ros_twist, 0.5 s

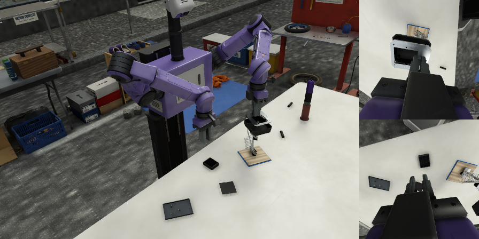R 370 -153 934, 0 1 -100, 3 100 1, 20. L 469 70 1002, 0 0 -100, -90 44 0, 7. Base. Camera 1079 -856 1700, -65 52 -55, 67 74 -9

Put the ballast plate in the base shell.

right_twist: {linear: {x: 0.000, y: 0.000, z: 0.000}, angular: {x: 0.00, y: 0.00, z: 0.00}}
right_gripper: {position: 0.020}
left_twist: {linear: {x: 0.002, y: -0.004, z: -0.019}, angular: {x: 0.00, y: 0.00, z: 0.00}}
left_gripper: {position: 0.000}
cmd_vel: {linear: {x: 0.000, y: 0.000}, angular: {z: 0.000}}
